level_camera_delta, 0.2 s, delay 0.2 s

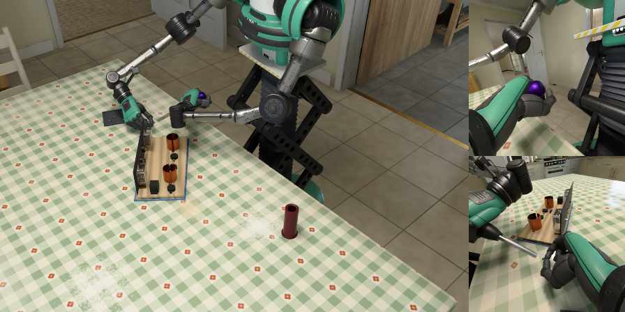R -308 1043 1456, 66 75 4, 6 0 -100, 0, tips 18 38 106, 19 51 108, 7 44 68, -10 41 61, -21 40 55. L -108 983 1500, 48 70 53, 19 50 -84, 0, tips 36 -64 103, 20 -37 69, 5 -35 69, -9 -31 65, -21 -29 63. Base. Camera 1069, 0 63 77, 100 1 0

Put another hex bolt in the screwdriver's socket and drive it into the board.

R500500500t500504498i501496498m500500497r499500497l500501498 L492506500500500501500t499499499i501490487m501492489r500490487l500490485
